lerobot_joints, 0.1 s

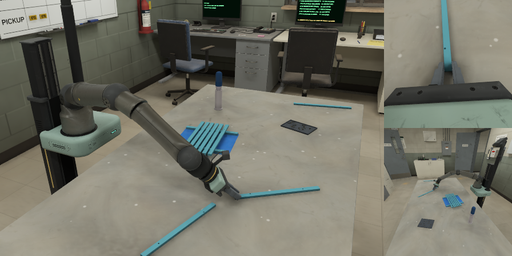R joints 22 71 11 48 40 41 99, 845 -119 18, 58 40 -70, 57 -82 0, 17. Torso joints 430. Base. Camera 1144 -1056 725, -40 81 -42, 90 44 -2
{"j1.pos": 21.7, "j2.pos": 70.9, "j3.pos": 11.4, "j4.pos": 47.7, "j5.pos": 40.0, "j6.pos": 40.8, "j7.pos": 98.7, "grip.pos": 15, "t1.pos": 430.3, "forward.pos": 0.0, "left.pos": 0.0, "turn_left.pos": 0.0}

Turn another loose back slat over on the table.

{"j1.pos": 21.4, "j2.pos": 69.2, "j3.pos": 10.6, "j4.pos": 47.9, "j5.pos": 39.4, "j6.pos": 42.3, "j7.pos": 100.0, "grip.pos": 12, "t1.pos": 430.4, "forward.pos": 0.0, "left.pos": 0.0, "turn_left.pos": 0.0}
